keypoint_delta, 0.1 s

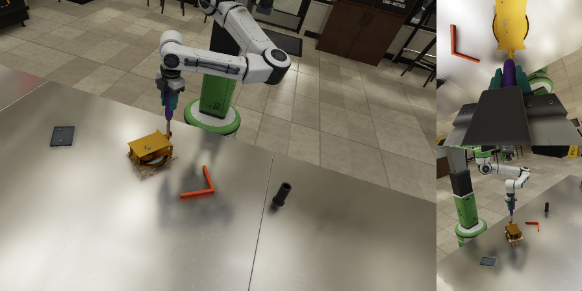R -79 597 825, 0 100 1, -77 0 63, 30. Base. Camera 846, 12 68 73, 99 -17 0

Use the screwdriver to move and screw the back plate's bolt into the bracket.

R500501500478500517522500481 B500500500
